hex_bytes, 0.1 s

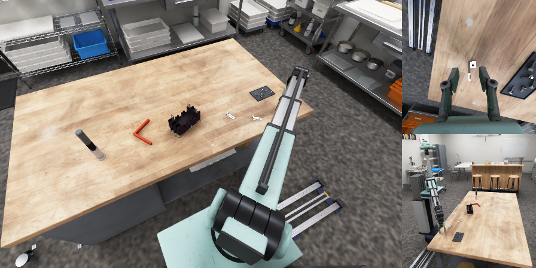R 510 847 818, 0 100 0, -76 0 65, 42. Base. Camera 899, 0 82 58, 100 0 0

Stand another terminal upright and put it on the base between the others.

800800800800800800FAF800800800
